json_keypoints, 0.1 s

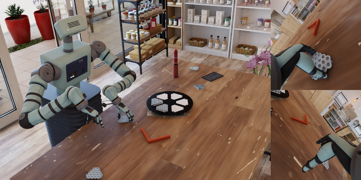R 501 -262 145, 0 0 -100, 99 17 0, 59, tips 13 -11 103, 13 86 105, 5 37 62. L 486 0 11, 1 1 -100, -99 -15 -2, 69, tips 13 3 104, 18 -79 105, 3 -79 105. Base. Camera 1438 -1087 1007, -54 69 -48, 81 59 -7
{"right": {"points": [500.3, -261.7, 264.5, 461.4, -268.5, 144.5, 539.6, -254.9, 144.6], "thumb": [12.8, -10.7, 103.2], "index": [13.1, 85.6, 104.9], "middle": [5.4, 36.8, 62.1]}, "left": {"points": [483.9, -0.3, 131.1, 441.4, -6.0, 10.4, 529.9, 7.0, 11.8], "thumb": [12.8, 3.1, 104.4], "index": [18.2, -79.0, 105.3], "middle": [3.5, -78.8, 104.8]}, "base": [0.0, 0.0, 0.000]}

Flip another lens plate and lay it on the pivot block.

{"right": {"points": [501.0, -261.7, 264.3, 461.9, -268.5, 144.2, 540.4, -254.9, 144.3], "thumb": [12.8, -10.6, 102.9], "index": [13.4, 89.4, 103.7], "middle": [5.4, 36.5, 61.7]}, "left": {"points": [483.5, -1.1, 129.4, 449.1, -5.6, 8.7, 522.4, 5.4, 10.2], "thumb": [12.8, -2.9, 104.4], "index": [17.3, -77.8, 105.3], "middle": [3.6, -78.5, 105.1]}}
